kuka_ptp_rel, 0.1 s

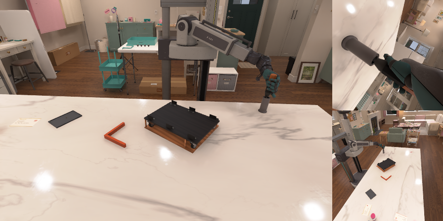R joints -60 71 87 -79 -60 14, 522 430 153, 72 -64 -28, 62 77 -16, 0, tips 64 96 79, 22 53 93, 5 42 86, -11 37 81, -28 44 76. Torso joints 685. Base. Camera 1474 -27 573, -85 -8 -52, -9 100 -1

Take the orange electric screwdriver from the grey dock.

PTP_REL {A1 -0.03, A2 1.04, A3 -3.6, A4 0.60, A5 -0.25, A6 -1.17}
SET_middle({middle_x 0.0, middle_y -1.2, middle_z -1.1})
